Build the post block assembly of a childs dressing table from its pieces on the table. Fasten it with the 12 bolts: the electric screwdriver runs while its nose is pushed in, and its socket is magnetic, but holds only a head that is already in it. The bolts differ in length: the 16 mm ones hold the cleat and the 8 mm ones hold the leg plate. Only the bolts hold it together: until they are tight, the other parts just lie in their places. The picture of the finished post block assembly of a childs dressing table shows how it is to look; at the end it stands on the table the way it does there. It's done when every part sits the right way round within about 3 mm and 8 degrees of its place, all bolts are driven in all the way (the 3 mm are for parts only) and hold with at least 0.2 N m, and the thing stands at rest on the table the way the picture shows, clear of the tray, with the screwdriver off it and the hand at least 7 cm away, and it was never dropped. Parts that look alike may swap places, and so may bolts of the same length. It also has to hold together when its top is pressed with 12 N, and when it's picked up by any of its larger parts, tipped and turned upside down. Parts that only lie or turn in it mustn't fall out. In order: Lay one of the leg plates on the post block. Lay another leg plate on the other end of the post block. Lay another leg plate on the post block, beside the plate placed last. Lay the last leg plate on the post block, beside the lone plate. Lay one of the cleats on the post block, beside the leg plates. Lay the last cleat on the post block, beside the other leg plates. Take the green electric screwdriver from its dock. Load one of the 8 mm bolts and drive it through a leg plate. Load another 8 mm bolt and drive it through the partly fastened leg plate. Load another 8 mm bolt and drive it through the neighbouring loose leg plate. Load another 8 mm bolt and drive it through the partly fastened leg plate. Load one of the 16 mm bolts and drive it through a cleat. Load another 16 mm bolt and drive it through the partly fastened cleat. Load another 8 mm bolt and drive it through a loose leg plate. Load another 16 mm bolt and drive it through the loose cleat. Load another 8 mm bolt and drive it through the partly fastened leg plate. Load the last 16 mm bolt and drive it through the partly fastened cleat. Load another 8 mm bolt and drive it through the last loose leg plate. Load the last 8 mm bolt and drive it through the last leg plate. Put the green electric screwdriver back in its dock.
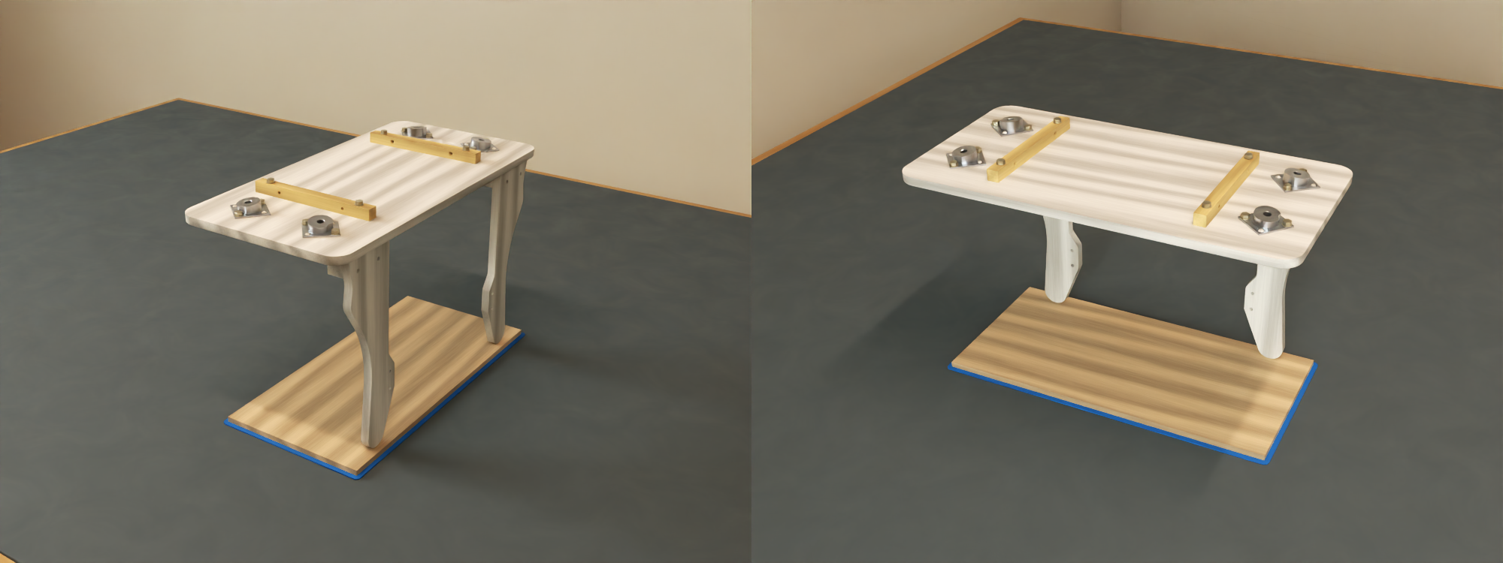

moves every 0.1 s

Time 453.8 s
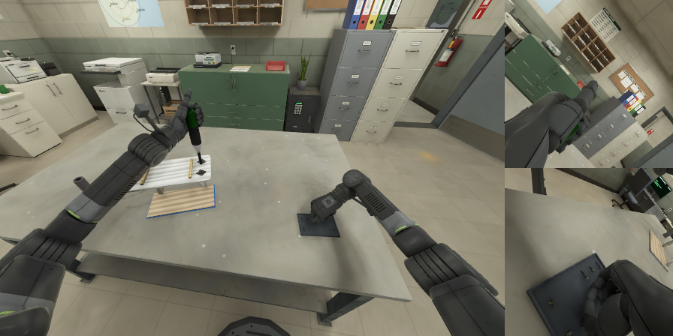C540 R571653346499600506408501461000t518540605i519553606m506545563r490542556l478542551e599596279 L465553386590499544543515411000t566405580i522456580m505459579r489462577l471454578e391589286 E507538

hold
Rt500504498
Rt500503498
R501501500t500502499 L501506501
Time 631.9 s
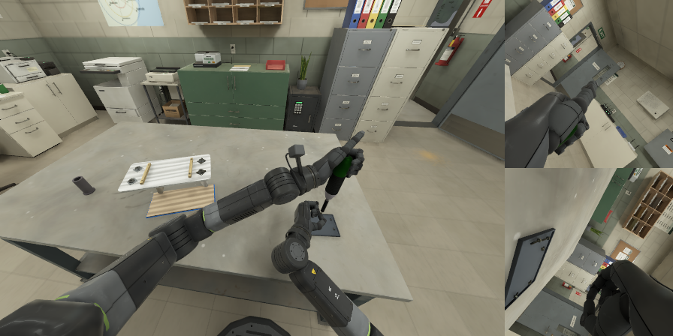C541 R561622329593522528471503596000t518542606i519555607m506544568r490541561l479540555e574630242 L572563325593497464465515407000t565405580i522459577m505461577r489464575l471456576e450603302 E507538

R499498499 L499504498
L499502499
L499502499
hold
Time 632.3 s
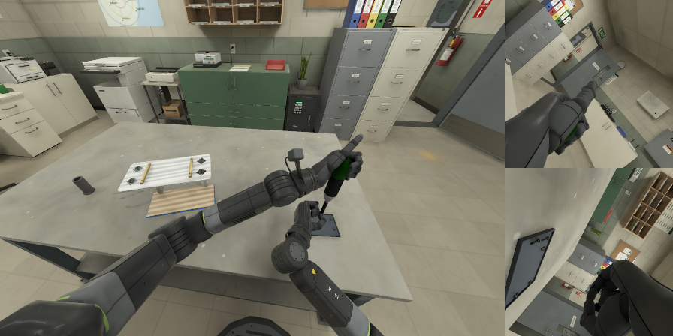C541 R561621329593522528471503596000t518542606i519555607m506544568r490541561l479540555e574630242 L572565324593497464465515407000t565405580i522459577m505461577r489464575l471456576e450603302 E507538

L499500500
L500499500
Rt500501499
L501498499500497500500
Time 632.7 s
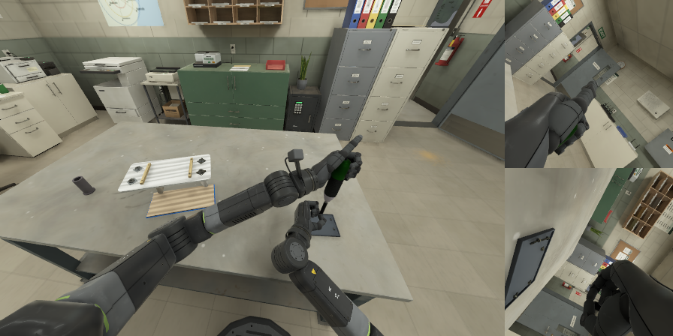C541 R561621329593522528471503596000t518542606i519555607m506544568r490541561l479540555e574630242 L572566325593497464465515407000t565405580i522459577m505461577r489464575l471456576e450603302 E507538

L500498500500495500500
L500499499500494501500
Ri500499500 L499498499
L498498498501502500500
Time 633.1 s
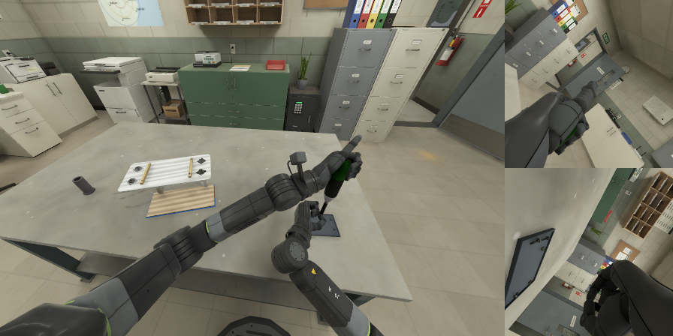C541 R561621329593522528471503596000t518541606i519555607m506544568r490541561l479540555e574630242 L572566325595497470471514405000t565405580i522459577m505461577r489464575l471456576e453608297 E507538

L498498498501508500500
L498499497500510501500
L498498497499509501500
L498499498500504501500
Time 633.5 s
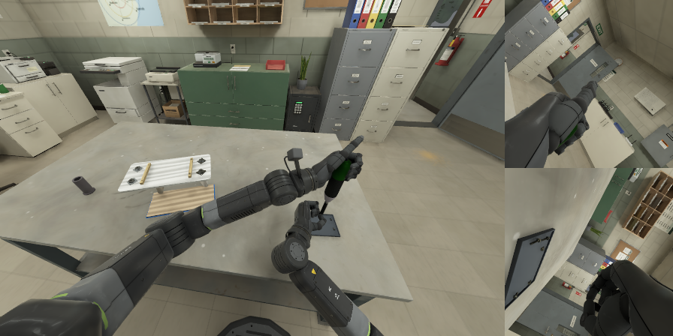C541 R561621329593522528471503596000t518541606i519555607m506544568r490541561l479540555e574630242 L572566324592497460461515409000t565405580i522459577m505461577r489464575l471456576e447599305 E507538

L499498498500500500500
L500498499500496500500
L500497500500495500500
L500498501500496501500
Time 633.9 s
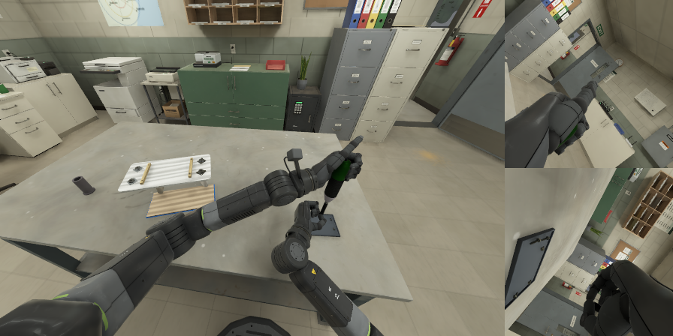C541 R561621329593522528471503596000t518541606i519555607m506544568r490541561l479540555e574630242 L572566324593496463463515408000t565405580i522459577m505461577r489464575l471456576e449602303 E507538

hold
hold
Rt500501500
hold
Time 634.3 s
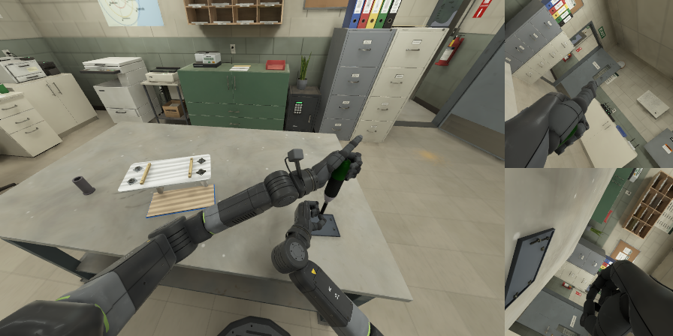C541 R561621329593522528471503596000t518541606i519555607m506544568r490541561l479540555e574630242 L572566325593496464465514407000t565405580i522459577m505461577r489464575l471456576e450603302 E507538

hold
hold
hold
L500499500501497500500
